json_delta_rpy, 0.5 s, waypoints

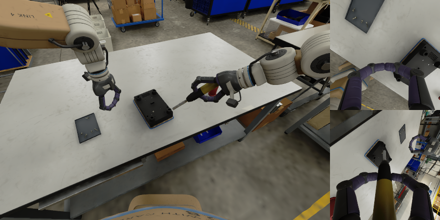R 460 -114 229, 28 70 -65, 3 67 74, 23, tips 0 -21 130, 0 18 131. L 471 212 149, 0 0 -100, 93 -37 0, 0, tips 0 6 129, 0 -6 130. Base. Head 0 50. Camera 103 -1 567, 64 0 -77, 0 -100 0

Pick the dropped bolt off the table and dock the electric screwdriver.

{"right": {"position": {"x": 20.0, "y": -90.2, "z": 33.2}, "rotation": {"roll": -34.7, "pitch": -1.6, "yaw": 5.4}, "grip": 0.07, "thumb": {"thumb_x": 0.0, "thumb_y": 19.2, "thumb_z": -11.1}, "index": {"index_x": 0.0, "index_y": -28.6, "index_z": -20.8}}, "left": {"position": {"x": 0.2, "y": 0.2, "z": 1.4}, "rotation": {"roll": -0.1, "pitch": 0.0, "yaw": 0.0}, "thumb": {"thumb_x": 0.0, "thumb_y": -3.9, "thumb_z": -3.0}, "index": {"index_x": 0.0, "index_y": 2.9, "index_z": -1.2}}, "base": {"forward": -0.1, "left": -0.1, "turn_left": 0.0}}
